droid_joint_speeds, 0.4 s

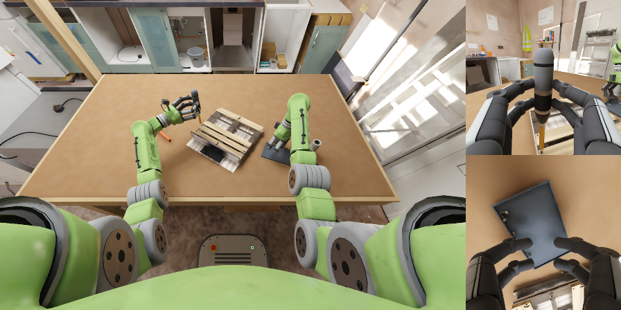R joints 6 14 53 34 62 -139 -88, 563 -217 794, -13 16 -98, -72 67 20, 30, tips 18 -23 130, 18 23 131, -18 23 131, -18 -23 131. L joints 20 13 34 47 113 -83 27, 706 176 953, 64 -77 1, -77 -64 0, 22, tips 18 19 145, 18 -19 146, -18 -19 146, -18 19 146. Torso joints 633. Base. Head 0 58. Camera 104 1 1465, 53 0 -85, 0 -100 0

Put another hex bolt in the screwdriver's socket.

[-0.02, -0.07, 0.25, -0.28, -0.26, 0.31, 1.45, 0.76, 0.000, 0.000, 0.000, 0.000, 0.000, 0.000, 0.000, 0.000, 0.000, 0.000, 0.000, 0.000, 0.00, 0.00, 0.00, 0.00, 0.00, 0.00, 0.00, 0.95, 0.000, 0.000, 0.000, 0.000, 0.000, 0.000, 0.000, 0.000, 0.000, 0.000, 0.000, 0.000, 0.000, 0.000, 0.000, 0.000, 0.00, 0.00]
